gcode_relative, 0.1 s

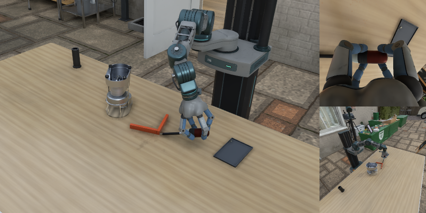R 661 227 58, -7 30 -95, 50 83 23, 47, tips 0 -32 156, 31 0 156, 0 34 156, -33 0 156. Base. Camera 1651 741 888, -68 -49 -54, -60 80 3

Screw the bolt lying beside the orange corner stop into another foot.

G91 G1 X-1.0 Y1.1 Z0.5 A0.1 B1.1 C0.5 S32.7
M100 (middle) 0.0 0.0 -1.0
